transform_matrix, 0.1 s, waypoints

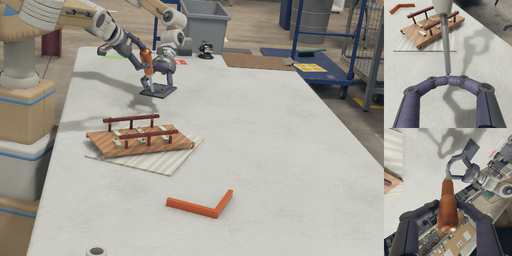R 424 32 219, 41 73 -55, -39 69 62, 29, tips 0 -23 145, 0 22 145. L 420 152 71, 1 -76 -65, -100 -1 0, 0, tips 0 6 129, 0 -6 130. Base. Camera 1030 -1779 739, -22 91 -36, 96 27 9
right matrix: -0.829 -0.386 0.406 0.424 0.037 0.686 0.727 0.032 -0.559 0.617 -0.554 0.219; gripper: 0.029; thumb: 0.000 -0.023 0.145; index: 0.000 0.022 0.145
left matrix: 0.006 -1.000 0.005 0.420 -0.647 -0.008 -0.763 0.152 0.763 0.001 -0.647 0.071; gripper: 0.000; thumb: 0.000 0.006 0.129; index: 0.000 -0.006 0.130
base: 0.000 0.000 0.000

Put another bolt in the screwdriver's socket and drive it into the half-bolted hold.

right matrix: -0.833 -0.368 0.413 0.423 0.050 0.693 0.719 0.033 -0.551 0.620 -0.559 0.219; gripper: 0.015; thumb: 0.000 -0.001 0.136; index: 0.000 -0.011 0.130
left matrix: 0.013 -1.000 0.003 0.419 -0.645 -0.011 -0.764 0.152 0.764 0.008 -0.645 0.071; thumb: 0.000 0.005 0.129; index: 0.000 -0.001 0.127
base: 0.000 0.001 0.000
